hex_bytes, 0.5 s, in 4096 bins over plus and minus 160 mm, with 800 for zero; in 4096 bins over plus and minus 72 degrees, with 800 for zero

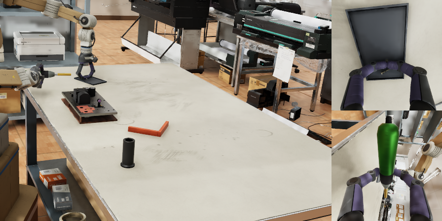R -526 606 2125, 3 16 99, -3 -99 16, 27, tips 0 -22 145, 0 21 146. L -365 697 2406, 1 100 1, -66 1 -75, 0, tips 0 8 129, 0 -6 130. Base. Camera 1457, 3 33 94, 100 -8 0

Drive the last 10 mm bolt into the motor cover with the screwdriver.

800800800800800800E76800800800800800800808801799800800800FFF8007EF7F58008047F4800800800
